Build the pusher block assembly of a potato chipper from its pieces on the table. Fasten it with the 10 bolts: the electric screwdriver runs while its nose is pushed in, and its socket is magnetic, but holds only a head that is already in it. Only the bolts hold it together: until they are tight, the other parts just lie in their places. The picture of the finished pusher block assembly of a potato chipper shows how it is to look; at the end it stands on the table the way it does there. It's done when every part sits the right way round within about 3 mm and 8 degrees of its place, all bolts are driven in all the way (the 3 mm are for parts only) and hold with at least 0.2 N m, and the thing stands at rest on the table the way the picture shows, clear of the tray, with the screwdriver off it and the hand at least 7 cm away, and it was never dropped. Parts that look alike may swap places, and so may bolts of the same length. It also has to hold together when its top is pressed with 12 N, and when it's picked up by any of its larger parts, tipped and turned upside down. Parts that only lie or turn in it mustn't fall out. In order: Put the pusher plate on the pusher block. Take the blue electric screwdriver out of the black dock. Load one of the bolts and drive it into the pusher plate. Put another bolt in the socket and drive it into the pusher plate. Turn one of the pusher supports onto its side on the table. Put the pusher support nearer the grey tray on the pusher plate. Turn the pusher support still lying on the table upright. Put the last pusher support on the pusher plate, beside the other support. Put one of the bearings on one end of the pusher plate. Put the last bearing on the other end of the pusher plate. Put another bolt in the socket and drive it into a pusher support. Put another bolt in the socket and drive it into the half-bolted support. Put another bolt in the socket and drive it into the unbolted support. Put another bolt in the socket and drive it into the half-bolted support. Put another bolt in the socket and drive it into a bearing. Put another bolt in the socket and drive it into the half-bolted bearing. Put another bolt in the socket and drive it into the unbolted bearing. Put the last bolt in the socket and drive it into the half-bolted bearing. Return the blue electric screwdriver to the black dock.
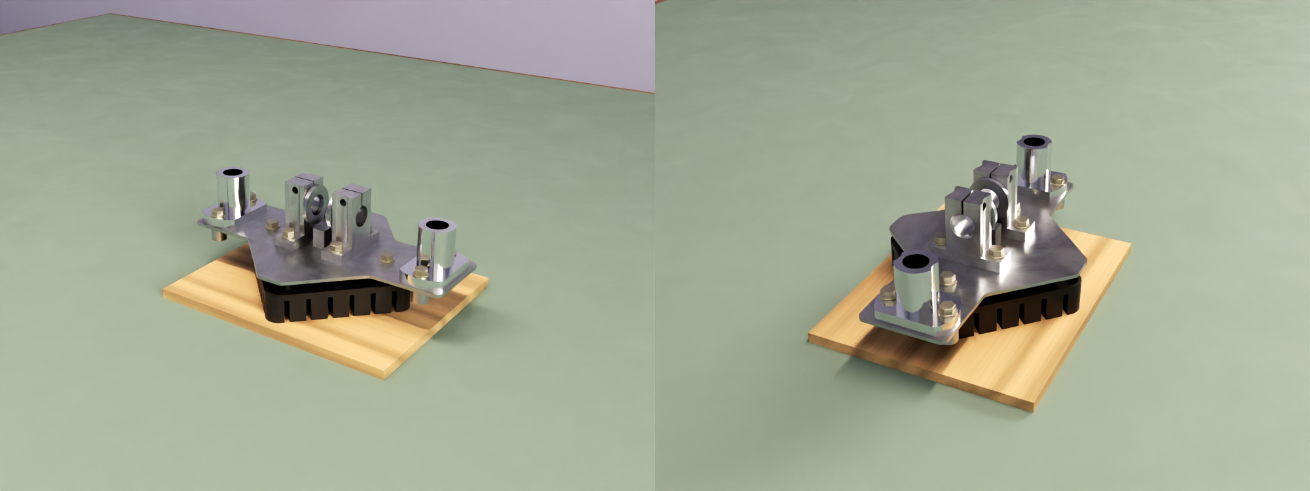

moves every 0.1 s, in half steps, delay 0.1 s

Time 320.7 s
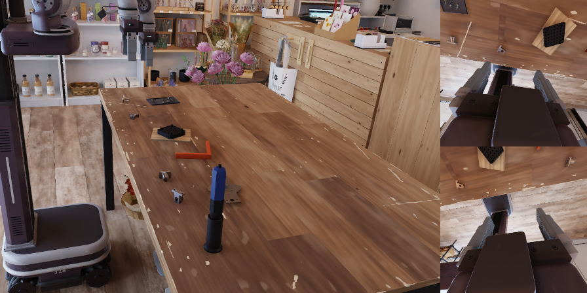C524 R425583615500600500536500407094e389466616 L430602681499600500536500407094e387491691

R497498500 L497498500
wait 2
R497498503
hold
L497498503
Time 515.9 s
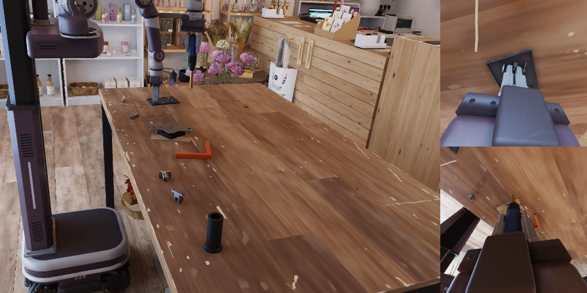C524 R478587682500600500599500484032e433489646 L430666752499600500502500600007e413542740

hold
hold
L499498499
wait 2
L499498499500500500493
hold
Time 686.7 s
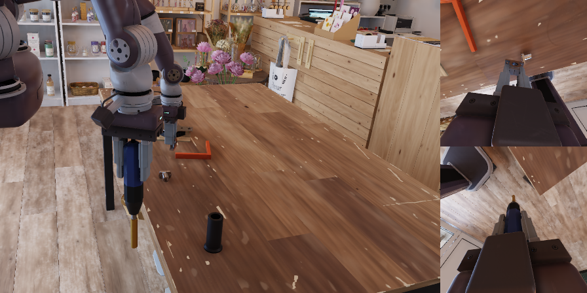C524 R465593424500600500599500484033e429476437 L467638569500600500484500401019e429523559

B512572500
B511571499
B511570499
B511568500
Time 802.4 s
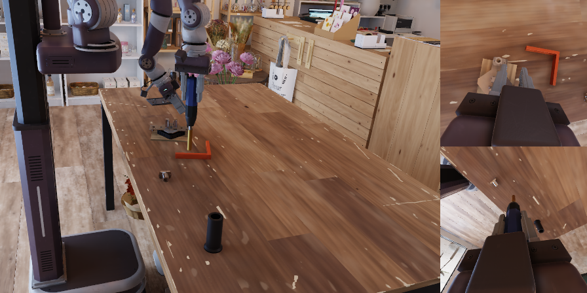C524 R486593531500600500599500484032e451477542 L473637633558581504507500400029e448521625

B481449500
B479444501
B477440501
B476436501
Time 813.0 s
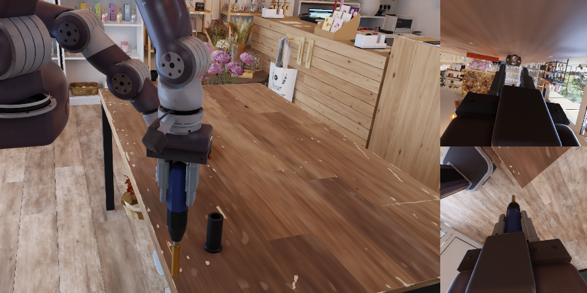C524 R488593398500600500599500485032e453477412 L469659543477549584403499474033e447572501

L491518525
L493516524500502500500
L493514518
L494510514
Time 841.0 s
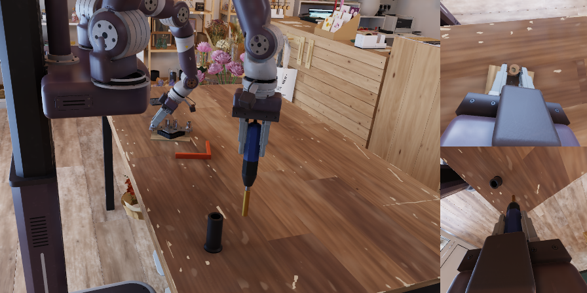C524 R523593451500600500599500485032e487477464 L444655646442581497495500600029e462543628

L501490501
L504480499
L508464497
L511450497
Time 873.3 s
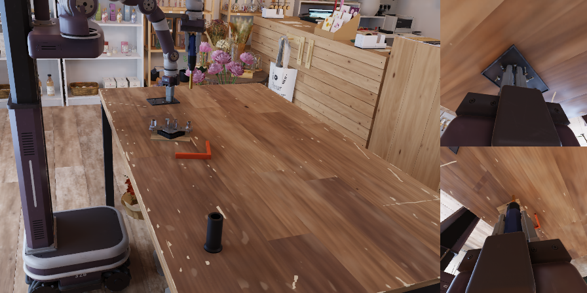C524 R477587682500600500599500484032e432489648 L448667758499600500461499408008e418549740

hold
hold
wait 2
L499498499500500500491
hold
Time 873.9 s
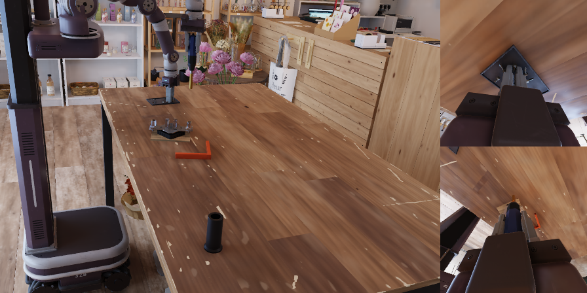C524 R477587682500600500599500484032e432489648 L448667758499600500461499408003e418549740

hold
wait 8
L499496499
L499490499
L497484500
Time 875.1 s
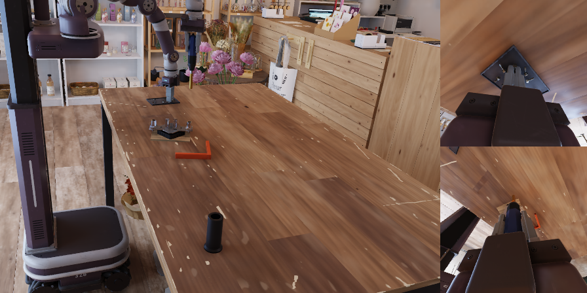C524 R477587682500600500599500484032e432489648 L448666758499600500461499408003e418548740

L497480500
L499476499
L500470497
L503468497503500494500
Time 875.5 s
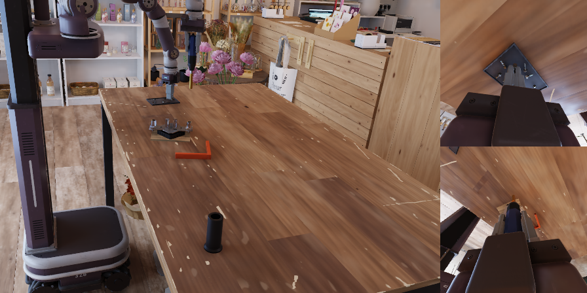C524 R477587682500600500599500484032e432489648 L448662758500600500461500408003e418543740

L507466501514500475500
L511462503526500455500
L511460506531498446500
L510460501530500448500
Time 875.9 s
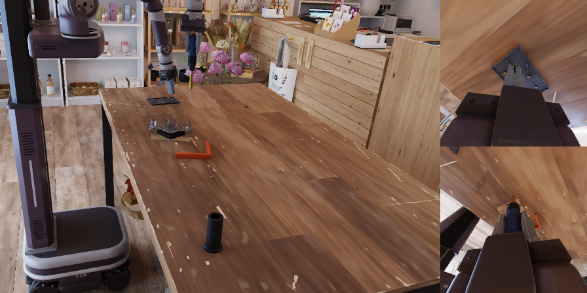C524 R477587682500600500599500484032e432489648 L450655759526595516465525410003e416533739

L511466486518500462500
L516474465507498473500
L524482436500496469500
L531488412497498460500
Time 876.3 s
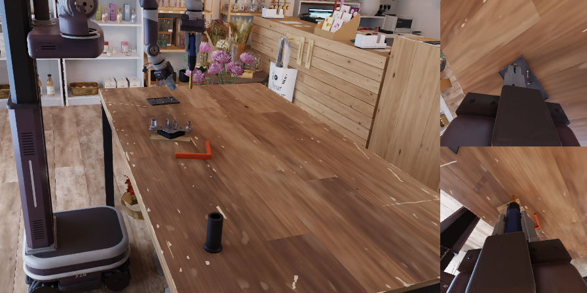C524 R477587682500600500599500483032e432489648 L453649752548584524475540412003e416532733

L534486398493500456500
L534486393487502453500
L537486393482504450500
L537486393479506450500e516558442
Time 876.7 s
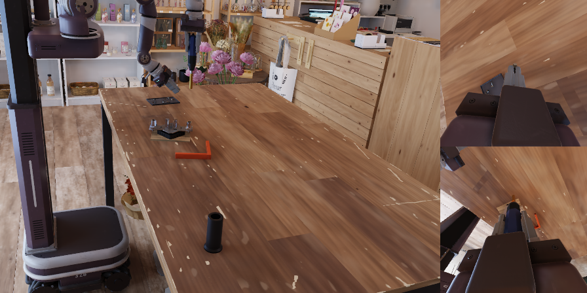C524 R477587682500600500599500484032e432489648 L461646731573566519488540409003e419539720

L537484390475508452500
L537484387472510455500
L537482387469514455500
L536482386466516458500
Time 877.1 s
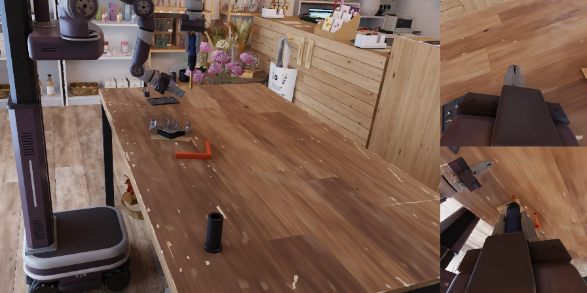C524 R478587682500600500599500484032e432490647 L470643708591540504493524403003e421551706

L531478387465518459500
L529476393466518463500
L521478405472516472500
L517482418479512482500
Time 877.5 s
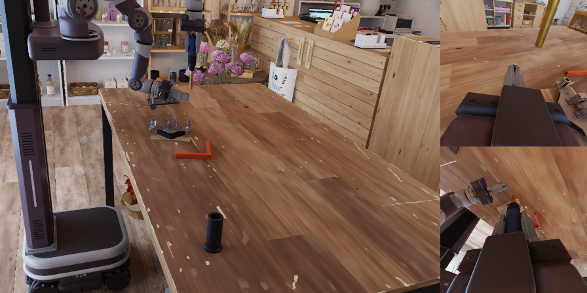C524 R477587682500600500599500484032e432490647 L476638687598514487486504401003e419562694

L510488442489508491500
L507492465
L503496486
hold
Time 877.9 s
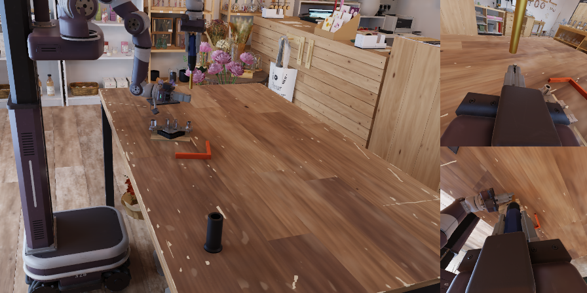C524 R477587681500600500599500484032e432490647 L478637678598510483483500401003e419563688

L497498500
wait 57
R497498500
R497502494
R497508489
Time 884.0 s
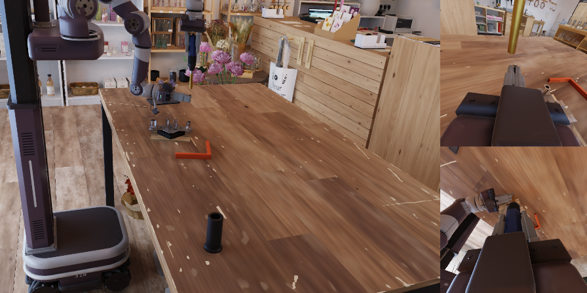C524 R477587682500600500599500484032e432490647 L478637678598510483483500402003e419563688

R497514486
R496516487
R494512492
R496506496 L497496500
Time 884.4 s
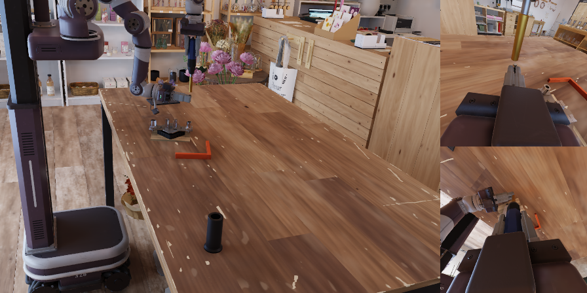C524 R477591679500600500599500483032e433491647 L478637678598510483483500402003e419563688

R496504499
R497504500
R497502500
R499500499
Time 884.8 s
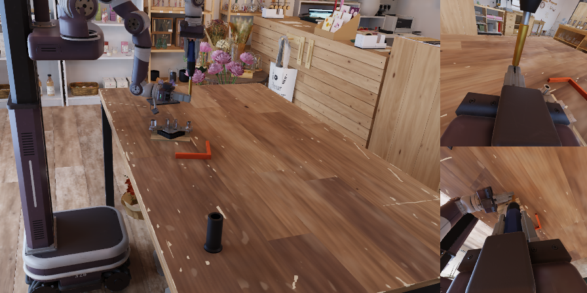C524 R477593679500600500599500484032e433491647 L478637678598511483483500401003e419562688

L499496499500500497500
hold
hold
hold
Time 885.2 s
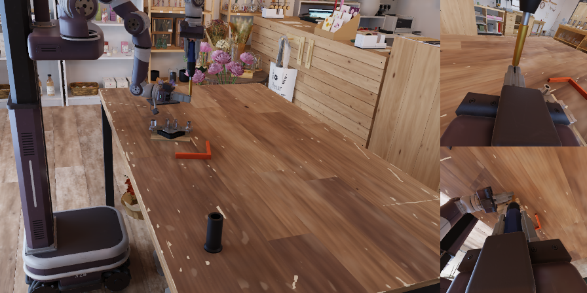C524 R477593679500600500599500484032e433491647 L478637678598510483483500401003e418563688

hold
R497500500
R497506500
R497508500
R497508500
R497510500
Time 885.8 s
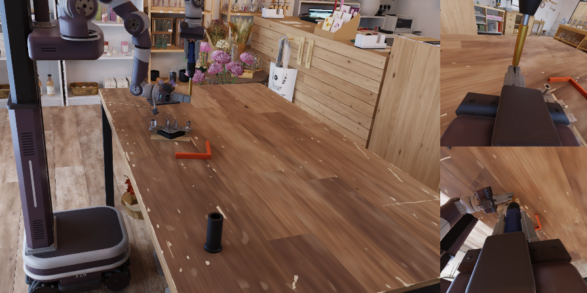C524 R477594679500600500599500484032e434492647 L478637678598510483483500401003e418563688

R497504500
R497498500
R496494499
R496492499
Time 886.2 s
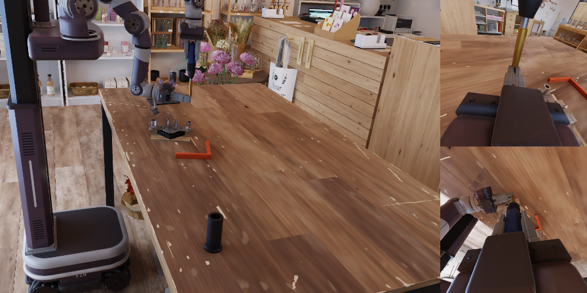C524 R477594679500600500599500484032e433492647 L478637678598510483483500402003e418563688

hold
hold
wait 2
L499496501500500500521
L499498501
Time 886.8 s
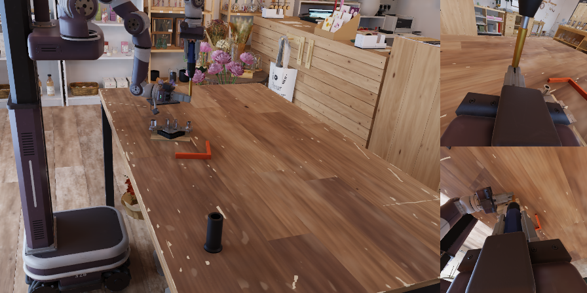C524 R477594679501600500599499484032e433492647 L478637678598510483483500402008e419563688

hold
hold
hold
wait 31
R497494500 L492500500
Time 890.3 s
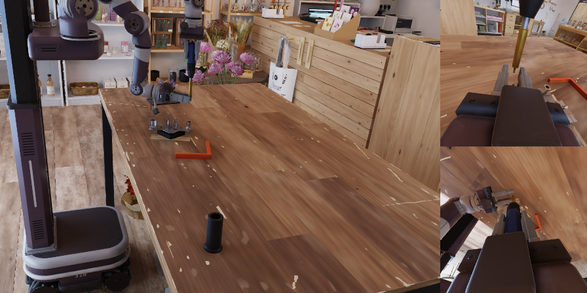C524 R477594678500600500599500484032e433492647 L478637678598510483483500402024e419563688

R497492500 L486502500500500500483
R494488497 L476508493501504507500
R493486493 L463514480506508517500
R489488480 L452520455511518531500
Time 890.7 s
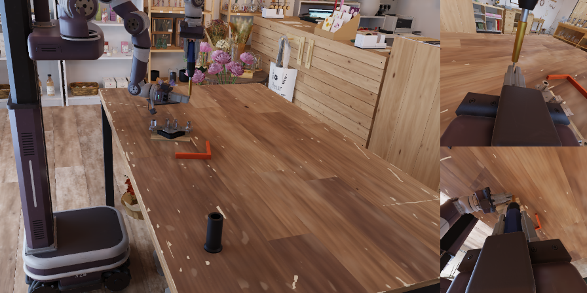C524 R477593678500600500599500484032e433491646 L473639676597516480480500402003e418561687

R479494465 L444528429515526544500
R463506441 L445536422517530548500
R453516422 L452538429515530547500
R449520409 L468536445514524537500
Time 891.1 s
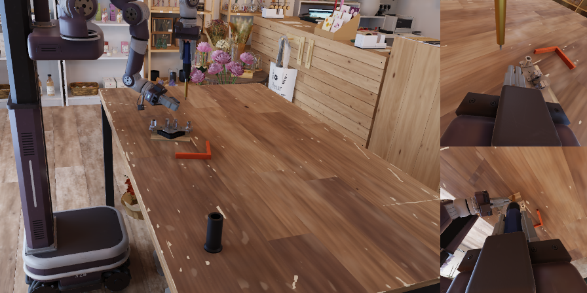C524 R470594666501600501599499483032e430486640 L463646662581548466461501408003e419550680

R448520408 L483534463510514524500
R449520415 L496530479503508511500
R451524422 L503528489
R463532441 L504522496
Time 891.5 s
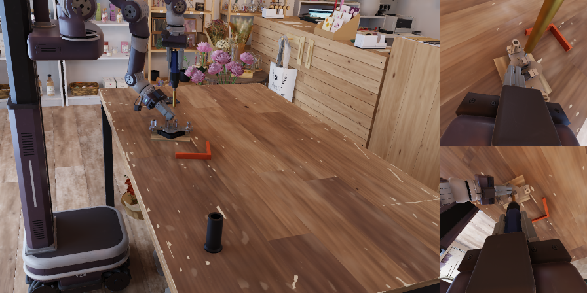C524 R460600648501600501599499484032e427483632 L461653656573557463454500411003e419551678

R475544460 L503516500
R484548479 L500514503
R493544493 L497510503
R494530500 L497506500
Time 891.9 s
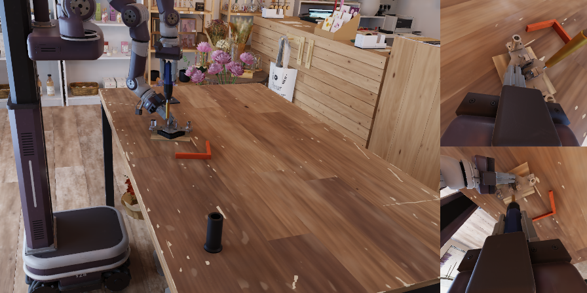C524 R457610642500600500599500484032e432488632 L462656656573557463454500411003e419554678

R496516501
R496506501
hold
L496506501
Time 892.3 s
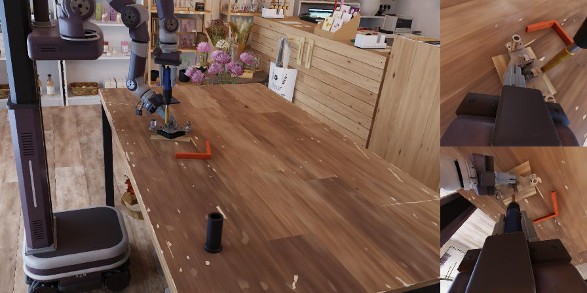C524 R457613642500600500599500484032e434491633 L462656656573557462454500411003e419555678

hold
hold
hold
hold
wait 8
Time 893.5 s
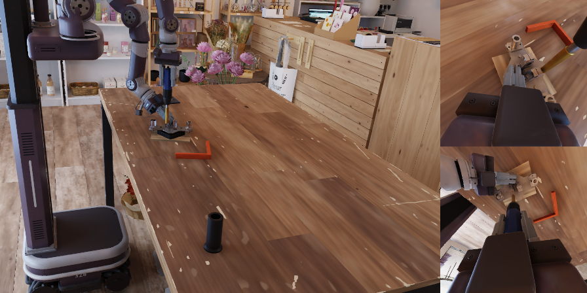C524 R457613642500600500599500484032e434491633 L462656656573556462454500411003e419555678

hold
hold
hold
hold
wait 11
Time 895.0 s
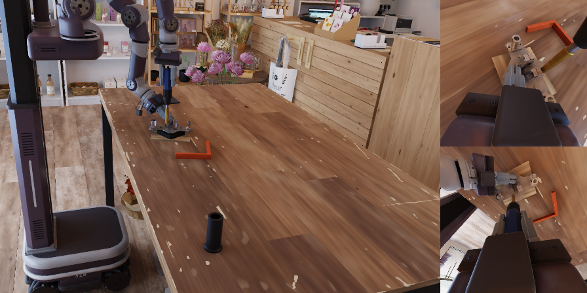C524 R457613642500600500599500484032e434491633 L462656656573556462454500411003e419555678

hold
hold
hold
hold
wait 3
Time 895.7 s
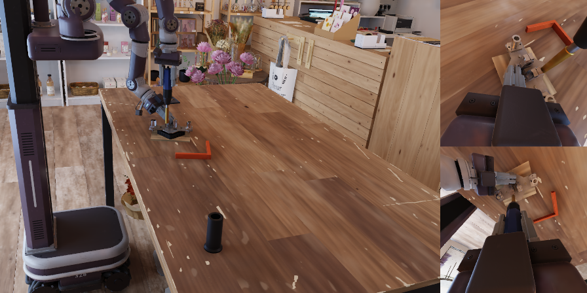C524 R457613642500600500599500484032e434491633 L462656656573556462454500411003e419555678

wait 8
R499498501
R499498504
R500500506
R500502506
R499504504
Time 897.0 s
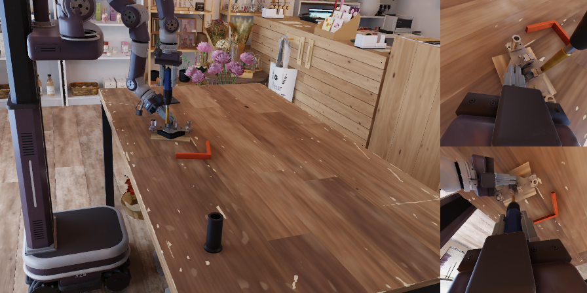C524 R457614643500600500599500484032e434491633 L462656656573556462454500411003e419555678

R497504503
R499502501
R499502501
R499502501
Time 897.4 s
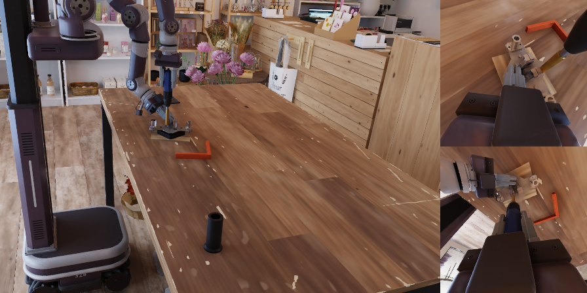C524 R457616643500600500599500484032e435493634 L462656656573556462454500411003e419555678

R499502501
R499502501
R499504501
R499504501
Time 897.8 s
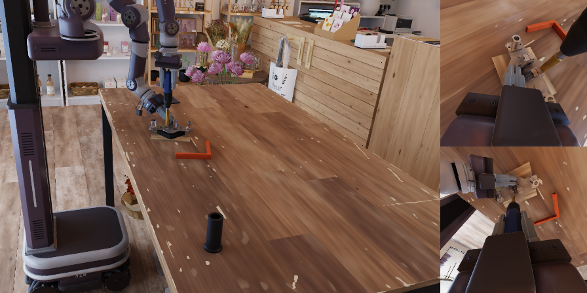C524 R457617644500600500599500484032e436494634 L462656656573556462454500411003e419555678

R497504503
hold
hold
hold
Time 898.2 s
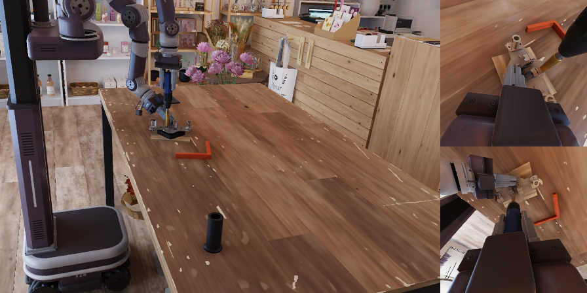C524 R457617644500600500599500484032e436494635 L462656656573556462454500411003e419555678

hold
hold
R499502501
R500504500
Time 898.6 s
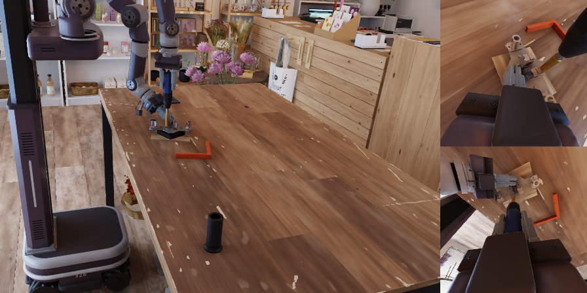C524 R457617644500600500599500484032e436494635 L462656656573556462454500411003e419555678

R499506499
R499508499
R500510500
hold
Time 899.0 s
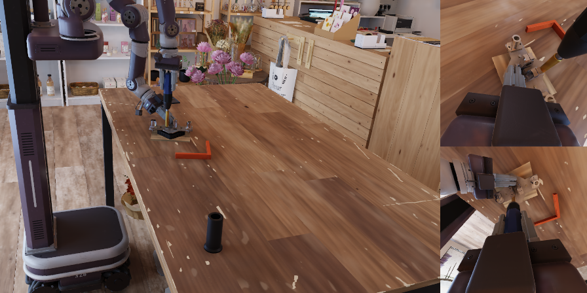C524 R457618644500600500599500484032e437495634 L462656656573556462454500411003e419555678

R497508500
hold
hold
R500508500
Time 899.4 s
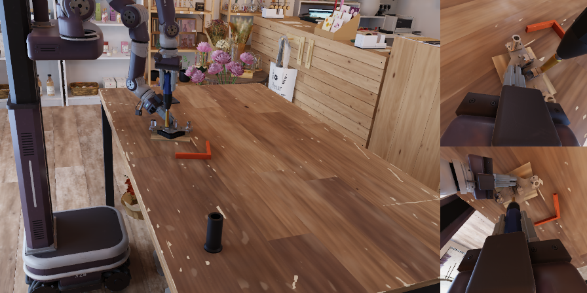C524 R457618644500600500599500484032e437495634 L462656656573556462454500411003e419555678

hold
hold
R499508499500500497490
R499508499501500499490
